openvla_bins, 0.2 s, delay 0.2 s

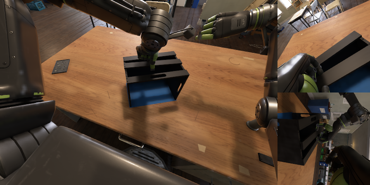R 261 -229 437, -38 -20 90, -91 27 -32, 29, tips 16 16 107, 16 77 108, 6 44 74, -10 40 66, -21 39 59. L 53 -126 473, 6 57 82, 17 80 -58, 16, tips 16 -25 107, 17 -67 108, 6 -45 63, -10 -43 56, -22 -42 51. Base. Camera 506, 0 -59 -81

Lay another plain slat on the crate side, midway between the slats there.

128 128 128 128 128 128 78 128 128 128 128 128 128 128 128 128 128 128 128 128 128 128 128 129 129 127 127 130 2 128 128 128 128 128 128 128 128 128 128 128 128 128 128 128 128 128 128
